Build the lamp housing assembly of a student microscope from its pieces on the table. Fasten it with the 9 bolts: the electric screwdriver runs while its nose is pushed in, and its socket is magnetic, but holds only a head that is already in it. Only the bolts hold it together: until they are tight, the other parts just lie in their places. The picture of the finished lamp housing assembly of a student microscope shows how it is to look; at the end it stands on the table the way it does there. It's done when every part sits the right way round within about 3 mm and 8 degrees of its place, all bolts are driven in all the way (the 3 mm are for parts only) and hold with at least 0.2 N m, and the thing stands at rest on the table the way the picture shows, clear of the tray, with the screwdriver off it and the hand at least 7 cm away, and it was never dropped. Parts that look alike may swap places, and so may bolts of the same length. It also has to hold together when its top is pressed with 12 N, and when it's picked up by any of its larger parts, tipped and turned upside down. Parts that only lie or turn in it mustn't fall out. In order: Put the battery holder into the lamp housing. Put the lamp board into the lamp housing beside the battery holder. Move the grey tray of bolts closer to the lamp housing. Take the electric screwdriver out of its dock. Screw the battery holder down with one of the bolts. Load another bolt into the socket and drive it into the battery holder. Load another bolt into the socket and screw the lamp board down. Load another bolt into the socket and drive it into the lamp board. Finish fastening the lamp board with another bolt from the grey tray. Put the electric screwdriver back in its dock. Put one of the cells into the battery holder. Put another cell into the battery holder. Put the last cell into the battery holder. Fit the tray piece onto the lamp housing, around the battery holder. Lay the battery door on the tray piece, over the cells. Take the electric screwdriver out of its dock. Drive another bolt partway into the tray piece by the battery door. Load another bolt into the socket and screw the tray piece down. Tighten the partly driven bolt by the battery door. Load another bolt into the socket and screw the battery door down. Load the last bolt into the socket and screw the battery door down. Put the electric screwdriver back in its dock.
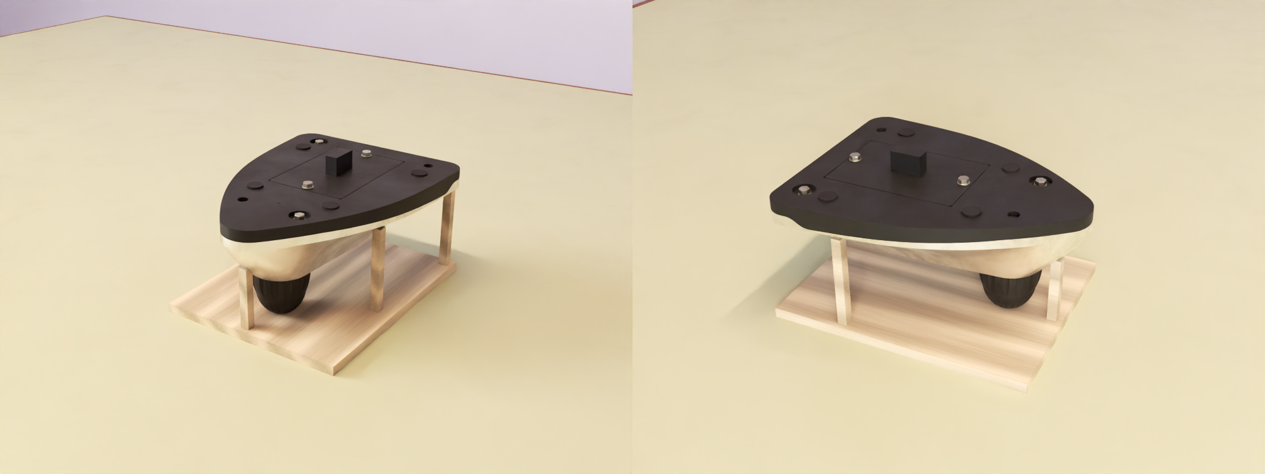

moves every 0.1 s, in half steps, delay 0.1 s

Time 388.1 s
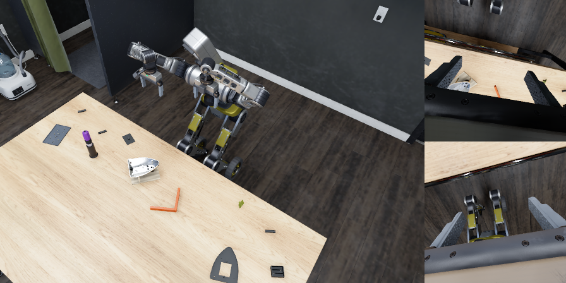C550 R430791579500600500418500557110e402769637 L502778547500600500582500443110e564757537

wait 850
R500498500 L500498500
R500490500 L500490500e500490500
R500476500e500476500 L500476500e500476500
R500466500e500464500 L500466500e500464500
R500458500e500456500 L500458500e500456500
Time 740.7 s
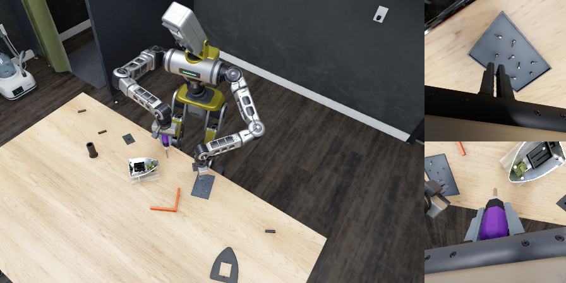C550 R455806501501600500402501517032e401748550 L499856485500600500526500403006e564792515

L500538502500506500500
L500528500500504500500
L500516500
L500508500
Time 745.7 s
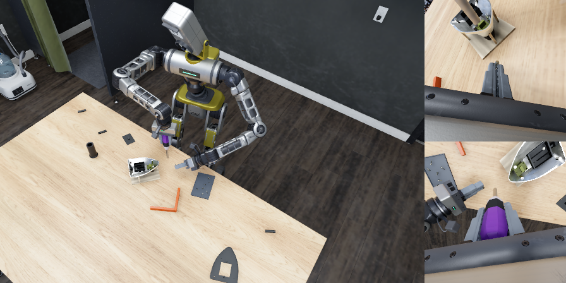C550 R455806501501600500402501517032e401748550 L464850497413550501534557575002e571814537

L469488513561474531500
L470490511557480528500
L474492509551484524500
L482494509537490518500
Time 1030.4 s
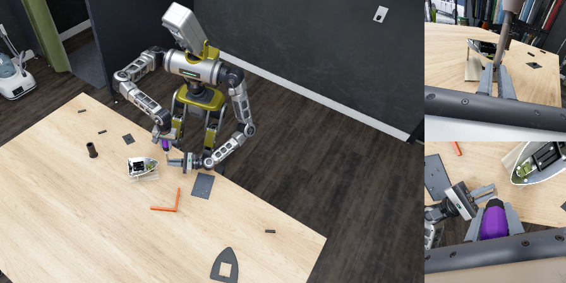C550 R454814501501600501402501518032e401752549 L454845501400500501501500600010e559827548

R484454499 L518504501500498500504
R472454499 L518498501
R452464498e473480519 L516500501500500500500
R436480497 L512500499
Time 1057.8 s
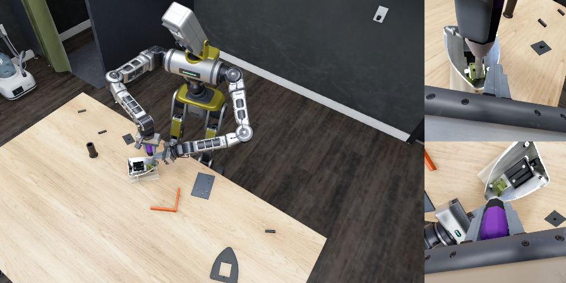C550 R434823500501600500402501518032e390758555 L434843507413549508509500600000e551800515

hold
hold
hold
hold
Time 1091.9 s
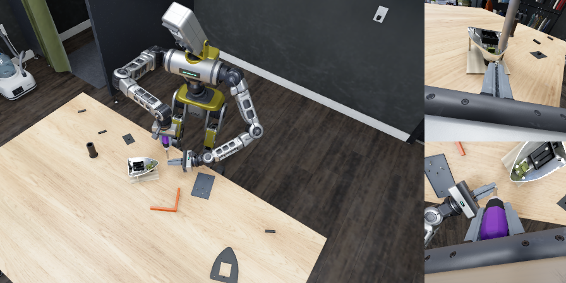C550 R455807501501600501402501518032e402749550 L454846501402518500501500600002e568815535

R498530500
R500524502
R500518500
R500514500e500502500 L500498500
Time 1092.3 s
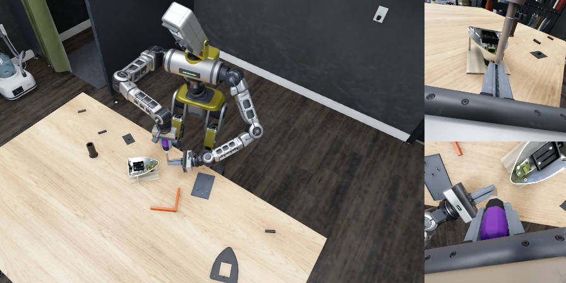C550 R454813501501600501402501518032e401752549 L454847501402518500500500600003e568815535

R500512500
R500508500
L498492500500500504500
L498492500500500510500
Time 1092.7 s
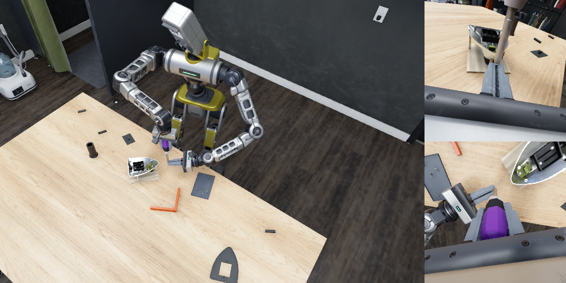C550 R454815501501600501402500518032e401752549 L454847501402518500500500600003e568815535

L498494500501500516500
L496494502501500520500e478538537
L496496500499500522500
L498496500499500518500e475532535
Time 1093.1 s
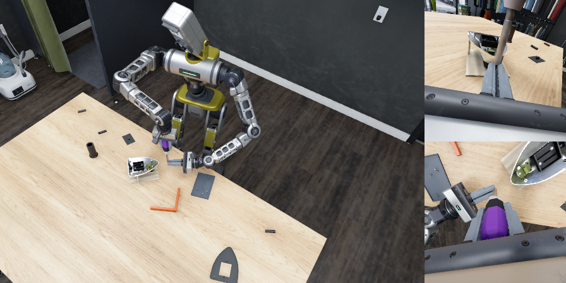C550 R454815501500600501402500518032e402752549 L454847501400510501501500600003e565820540

L500494502501500512500
R500504502 L500496502
R498504502 L498496500500500504500
R498502502
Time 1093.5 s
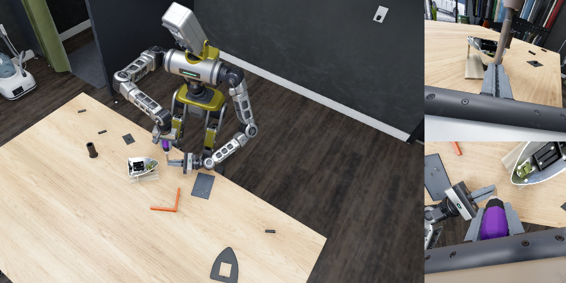C550 R454815501501600501402501518032e401752549 L454847501400501501501500600003e562824545

R500500502
hold
hold
hold
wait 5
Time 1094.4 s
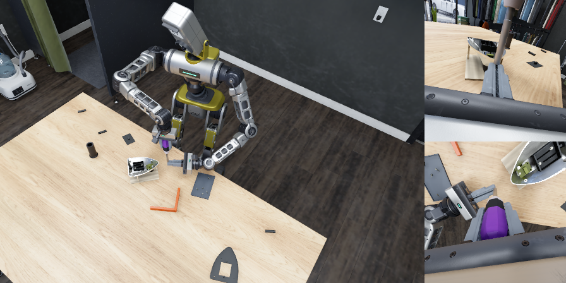C550 R454814501501600500402501518032e401752549 L454846501400500501501500600002e561824545

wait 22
L500498500500500500514
L500498500500500500508
L502502500500498500497
L502504500500498500497
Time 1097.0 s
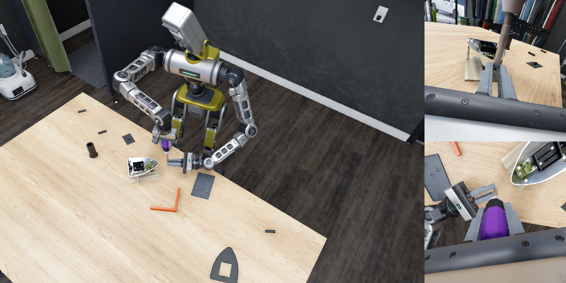C550 R454815501501600500402501518032e401752549 L454846501400500501501500600011e561824545

L500502502500500500497
hold
L500502500500500500497
hold
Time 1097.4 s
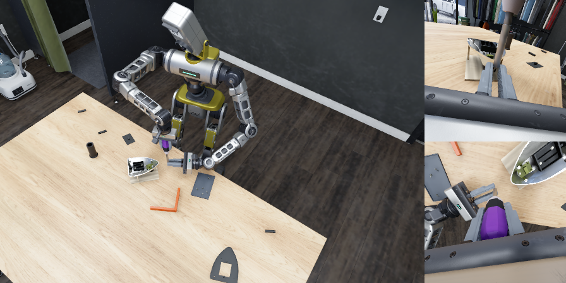C550 R454815501501600500402501518032e401752549 L454846501400500500500500600011e562824545

L500500500500500500509
hold
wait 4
R500496500
R500492500
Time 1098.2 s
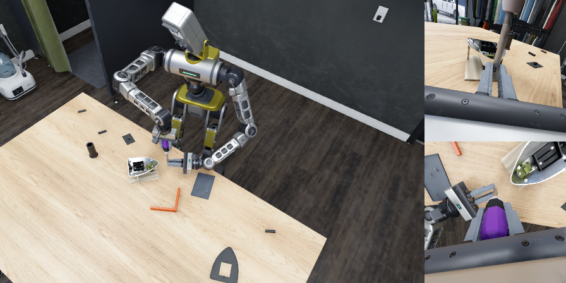C550 R454815501501600500402501518032e401752549 L454846501400500500500500600011e561825545

R500486500 L502502500
R500478500 L506502500
R496472498 L510500500
R488464497 L516498499
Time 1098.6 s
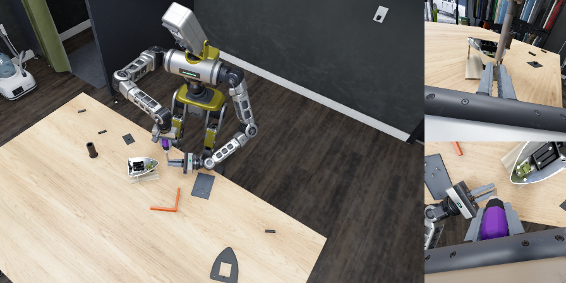C550 R454812501501600501402501518032e401751549 L455846501400500500500500600010e562824545

R474458495 L516494499500500498500
R454456492 L508482498500502494500
R435464487e471482521 L494472496499502488497
R423484483 L474460491499504478500
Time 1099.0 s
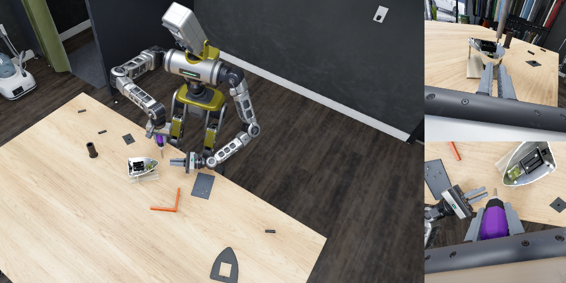C550 R446803499501600501402501518032e398748552 L457844500400503501501500600010e565823545

R421506483 L453458488499506468500
R429530487 L439468485498506460500e474424401
R446546490 L433484485498506456497e448426408
R466550493500500500500 L439502485498506460500
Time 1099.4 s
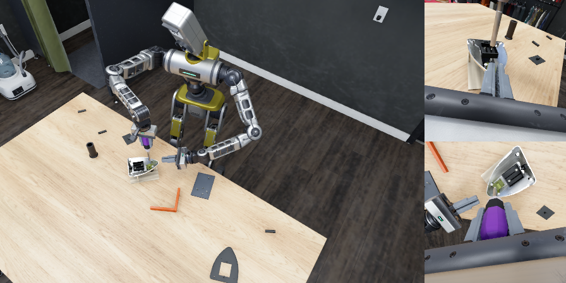C550 R432805496501600501402501518032e391749556 L448837498403524505505501600003e564810528

R484548497 L455520486499506466500
R494540498 L474528489499504478500
R500530500 L486526495499500488500
R502518500 L494522500
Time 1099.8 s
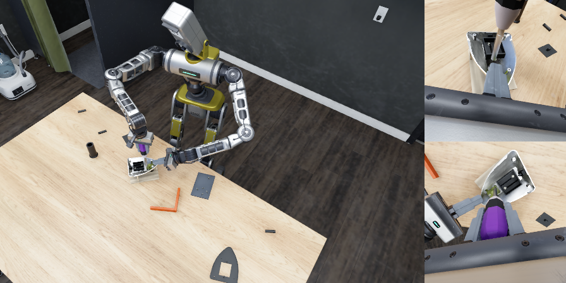C550 R427817495501600501402501518032e389755556 L437841495413548508509500600000e552800515

R500510502 L498514498
L500508500
L500504502
R502498500
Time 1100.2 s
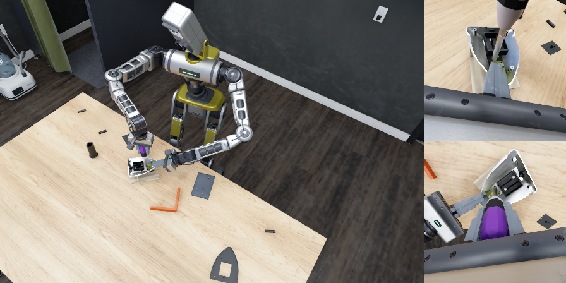C550 R427819495501600501402501518032e389756556 L436843495413549508509500600000e550801516

hold
L500500500
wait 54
R500500500
hold
R500502500
